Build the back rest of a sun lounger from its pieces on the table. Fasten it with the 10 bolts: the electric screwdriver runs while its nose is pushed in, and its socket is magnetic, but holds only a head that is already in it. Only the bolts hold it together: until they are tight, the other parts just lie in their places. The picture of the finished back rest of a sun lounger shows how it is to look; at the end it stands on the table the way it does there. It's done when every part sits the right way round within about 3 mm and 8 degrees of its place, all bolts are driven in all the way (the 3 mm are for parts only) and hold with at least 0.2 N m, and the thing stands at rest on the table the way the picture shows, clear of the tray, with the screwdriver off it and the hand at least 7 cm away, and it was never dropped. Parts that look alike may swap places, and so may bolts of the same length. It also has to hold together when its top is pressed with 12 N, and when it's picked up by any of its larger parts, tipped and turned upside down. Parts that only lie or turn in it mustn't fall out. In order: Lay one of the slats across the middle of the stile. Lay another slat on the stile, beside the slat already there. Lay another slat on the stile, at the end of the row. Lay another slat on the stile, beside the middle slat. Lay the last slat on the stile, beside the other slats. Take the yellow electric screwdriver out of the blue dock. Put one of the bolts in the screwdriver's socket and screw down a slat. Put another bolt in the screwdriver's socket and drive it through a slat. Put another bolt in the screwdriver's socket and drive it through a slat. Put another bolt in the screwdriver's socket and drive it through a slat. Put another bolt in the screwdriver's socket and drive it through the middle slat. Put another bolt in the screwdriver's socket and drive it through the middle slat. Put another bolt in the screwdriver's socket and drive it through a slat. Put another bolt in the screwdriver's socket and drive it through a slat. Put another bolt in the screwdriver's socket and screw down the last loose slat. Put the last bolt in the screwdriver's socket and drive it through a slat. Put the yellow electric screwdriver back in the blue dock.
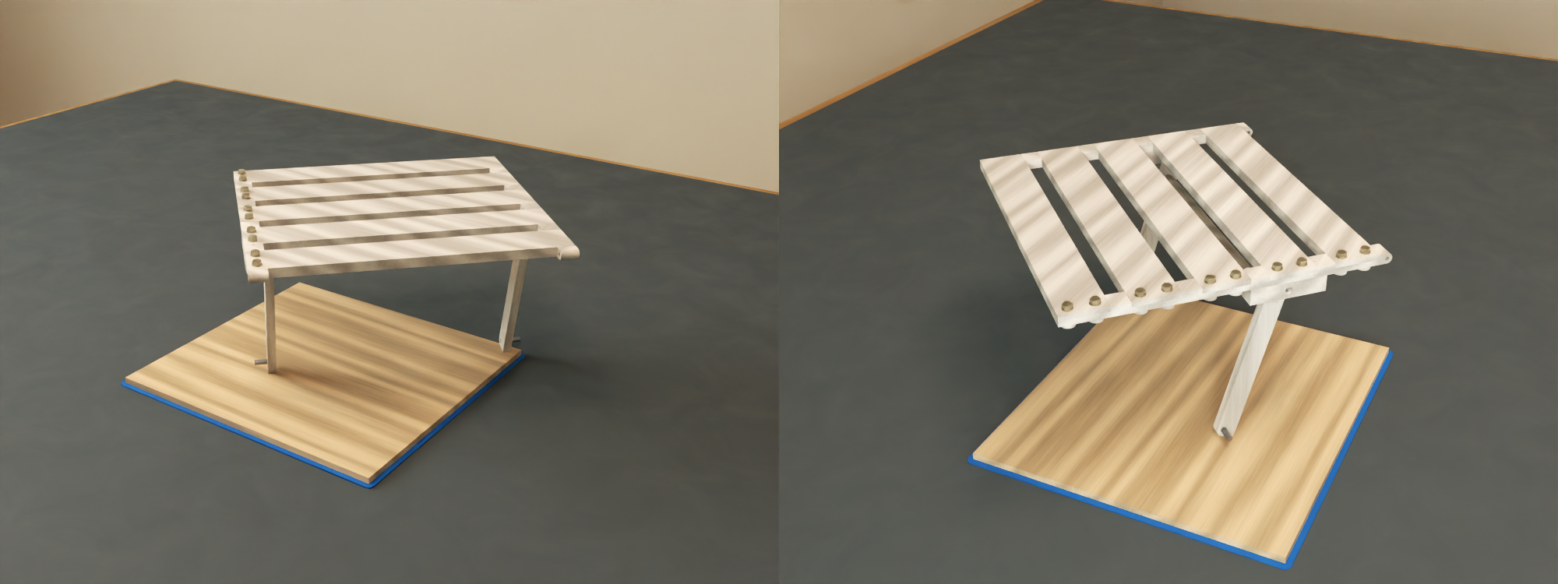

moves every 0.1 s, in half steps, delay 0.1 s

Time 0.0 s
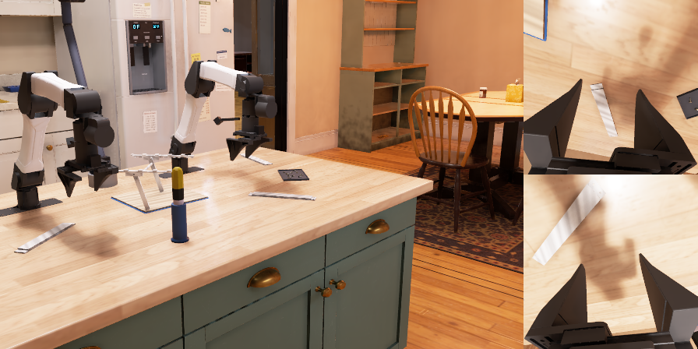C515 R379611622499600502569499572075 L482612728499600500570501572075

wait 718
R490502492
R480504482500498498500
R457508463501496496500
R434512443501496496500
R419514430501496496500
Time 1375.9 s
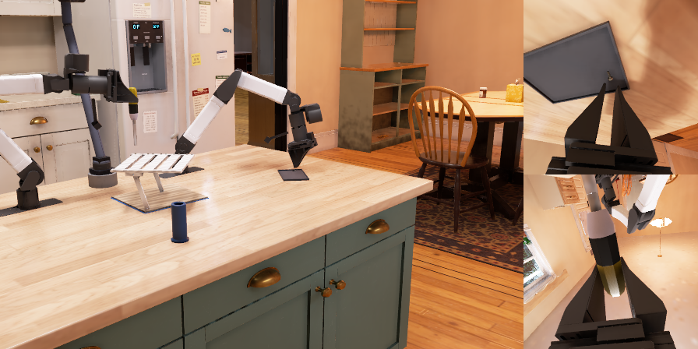C515 R400556719590505542457505590028 L534633786521598496548493588015

L491532496
L493526495
hold
hold
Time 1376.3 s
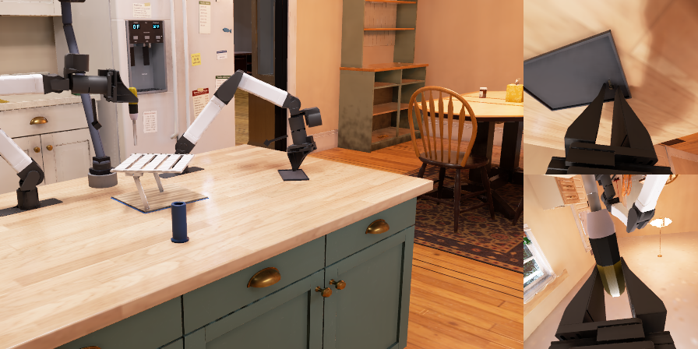C515 R400556719590505542457505590028 L533636786519598495548495588015

L497516497
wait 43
L497514497
L498514498498500502485
hold
hold
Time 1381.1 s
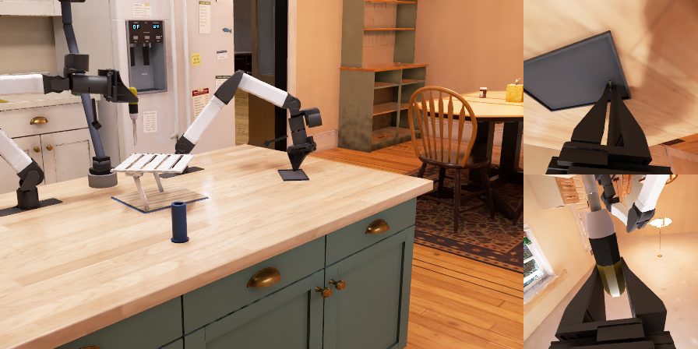C515 R400556719590505542457505590028 L533636786520598496548494588006

L497508497500492502500
L498502498500482500500
L500496502502458498500
L502490502501432494500
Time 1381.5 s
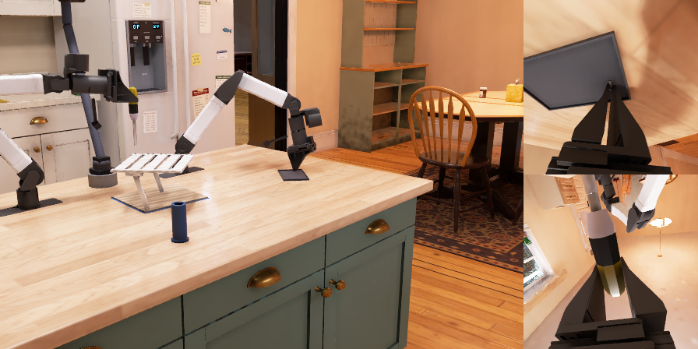C515 R400556719590505542457505590028 L533636786520598497542494591005

L503492505503408493500
L503496503503394493500
L503496503503386493500
L503496503502384491500
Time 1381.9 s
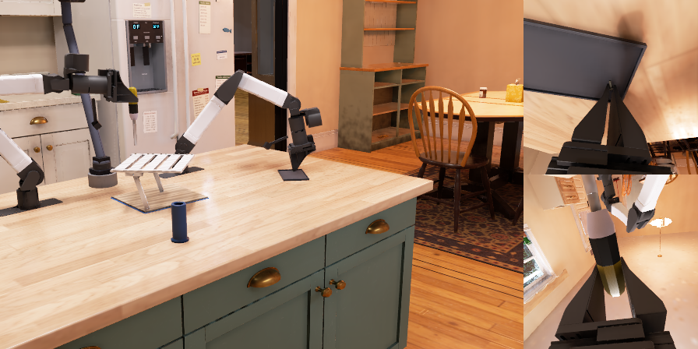C515 R400556719590505542457505590028 L532636786520598509490493599005

L503500505502384491500
L502502508503384493500
L502502508505384493500
L500504508505384495500
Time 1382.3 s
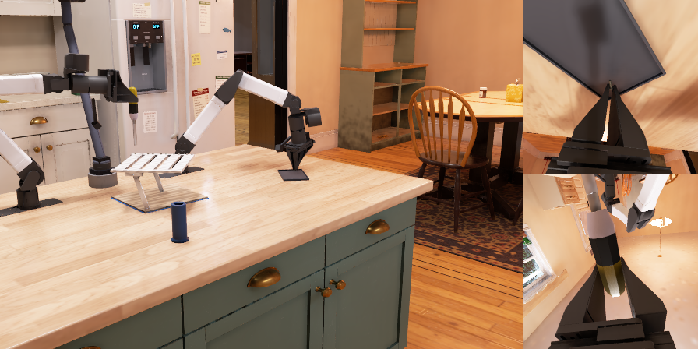C515 R400556719590505542457505590028 L532635786514597522428495570005

L498506509503390495500
L499508506503400495500
L497512505503422497500
L495516505504450499500
